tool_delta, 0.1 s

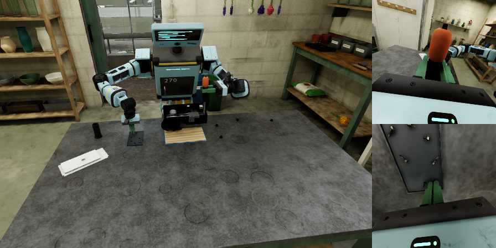R -353 818 1180, 0 100 0, -98 0 -21, 2. L 95 485 1111, -98 0 -20, -20 0 98, 29. Base. Camera 1593, 0 54 84, 100 0 0

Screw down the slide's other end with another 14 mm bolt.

R500500500500500500498 L496500500500500499471 B500500500
